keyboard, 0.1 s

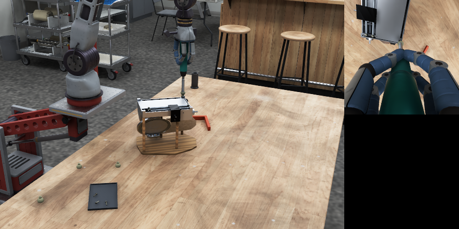R 58 483 1659, 0 100 0, -44 0 90, 0, tips 20 -2 145, 18 8 146, -18 6 146, -18 -8 145. Base. Camera 825, 1 40 92, 100 -2 0

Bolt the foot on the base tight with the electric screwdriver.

-
